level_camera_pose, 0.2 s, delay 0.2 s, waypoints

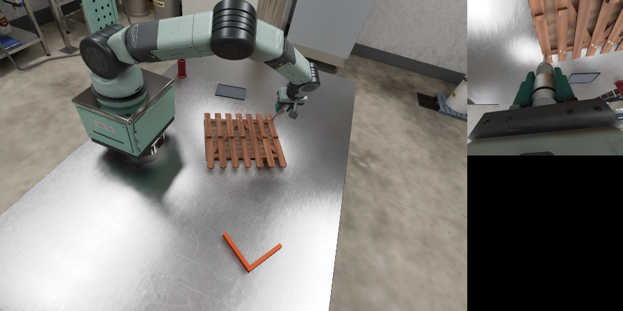R 272 620 811, -5 89 45, -99 0 -10, 33. Camera 773, 9 75 65, 99 -12 0
R568655453495589545401500490033

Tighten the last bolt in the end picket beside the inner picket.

R566650460497595530401500490023
